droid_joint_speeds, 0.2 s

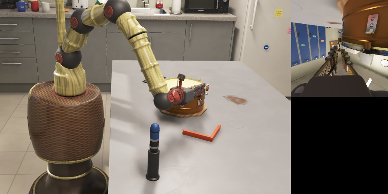R joints 44 32 29 87 89 86 28, 656 -218 147, 72 69 -7, -70 71 -8, 11. Torso joints 64. Base. Camera 264 -1623 694, 9 92 -39, 100 -8 3

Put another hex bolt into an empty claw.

[0.00, 0.02, 0.01, -0.01, 0.00, 0.00, -0.02, 0.96, 0.000, 0.000, 0.000, 0.00]
